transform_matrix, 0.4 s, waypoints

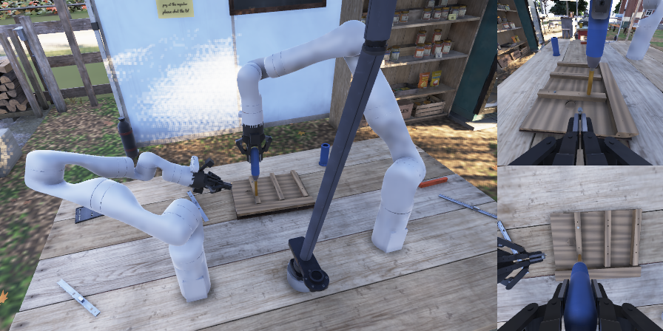R 395 44 983, 0 -1 -100, -12 -99 1, 32. L 421 163 853, -2 -88 -47, -100 1 3, 2. Camera -545 268 1596, 81 -17 -56, -24 -97 -5
right matrix: 0.992 -0.123 -0.001 0.395 -0.123 -0.992 -0.008 0.044 0.000 0.008 -1.000 0.983; gripper: 0.032
left matrix: 0.024 -0.999 -0.023 0.421 -0.470 0.009 -0.882 0.163 0.882 0.032 -0.470 0.853; gripper: 0.002

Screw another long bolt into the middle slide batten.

right matrix: 0.991 -0.134 0.000 0.395 -0.134 -0.991 -0.010 0.043 0.001 0.010 -1.000 0.978; gripper: 0.022
left matrix: -0.007 -1.000 -0.028 0.420 -0.467 0.028 -0.884 0.159 0.884 0.007 -0.467 0.853; gripper: 0.001
